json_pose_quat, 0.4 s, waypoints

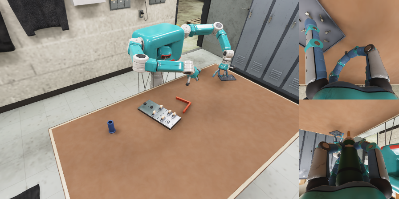R 465 -45 244, -20 74 -65, -86 19 48, 27, tips 0 -22 122, 22 0 122, 0 19 123, -19 0 122. L 441 402 45, 5 -20 -98, 92 -38 13, 0, tips 0 5 110, 84 0 118, 0 -6 110, -75 0 122. Base. Camera 1071 -954 895, -60 48 -65, 63 78 0
{"right": {"position": [0.465, -0.045, 0.244], "rotation": [0.129, -0.496, 0.760, 0.400], "gripper": 0.027, "thumb": [0.000, -0.022, 0.122], "index": [0.022, 0.000, 0.122], "middle": [0.000, 0.019, 0.123], "ring": [-0.019, 0.000, 0.122]}, "left": {"position": [0.441, 0.402, 0.045], "rotation": [0.098, 0.831, 0.547, -0.034], "gripper": 0.000, "thumb": [0.000, 0.005, 0.110], "index": [0.084, 0.000, 0.118], "middle": [0.000, -0.006, 0.110], "ring": [-0.075, 0.000, 0.122]}, "base": [0.000, 0.000, 0.000]}

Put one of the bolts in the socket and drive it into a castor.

{"right": {"position": [0.464, -0.045, 0.245], "gripper": 0.013, "thumb": [0.001, 0.009, 0.101], "index": [-0.022, 0.000, 0.081], "middle": [0.004, -0.024, 0.086], "ring": [0.021, 0.000, 0.088]}, "left": {"position": [0.431, 0.326, 0.054], "rotation": [0.175, 0.965, 0.197, 0.012], "thumb": [0.000, 0.001, 0.107], "index": [0.085, 0.000, 0.118], "middle": [0.000, 0.001, 0.105]}}
